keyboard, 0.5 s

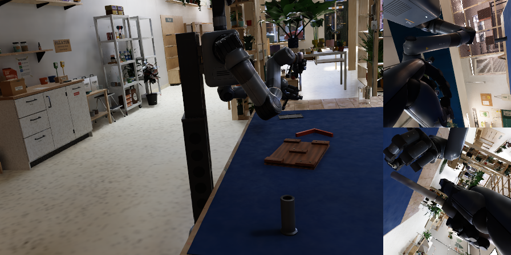R 588 222 1797, 94 30 14, -18 10 98, 0, tips 68 95 79, 23 31 74, 6 27 63, -12 25 62. L 541 372 1816, 54 15 -83, 65 55 52, 0, tips 17 -41 107, 24 -52 109, 6 -44 68, -13 -41 60. Base. Camera 576, -3 25 97, 99 11 0

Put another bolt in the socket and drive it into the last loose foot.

R> f1 L> a1 r12 s27 k2 e2 l5
